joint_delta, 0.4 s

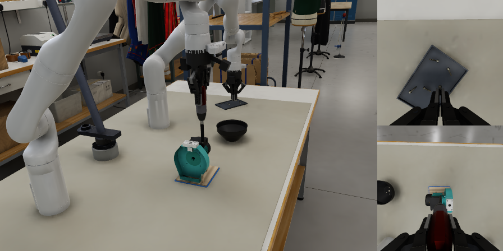R joints 6 40 -68 76 37 87 -68, 432 -14 291, 0 1 -100, 3 -100 -1, 30. L joints -23 48 52 107 -50 51 11, 311 697 52, 1 0 -100, 100 -1 1, 2. Camera 821 -890 605, -41 82 -39, 90 42 -6

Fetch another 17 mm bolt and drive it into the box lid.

R499500499498499502501470 L518481511489539529493498
